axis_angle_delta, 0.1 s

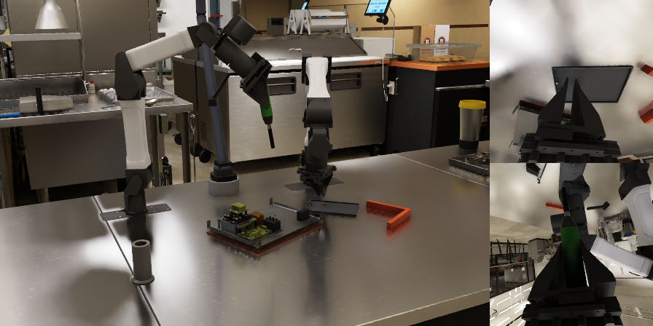R 232 37 1074, 28 70 -65, -93 37 0, 30. L 241 220 798, -1 -1 -100, 81 58 -2, 12. Camera 1538 -589 1307, -89 38 -26, 40 92 -2

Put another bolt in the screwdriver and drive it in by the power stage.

right gripper: 2.0
left position: -0.8 0.2 0.3; rotation: 0.01 0.00 1.00 20.7; gripper: 1.1
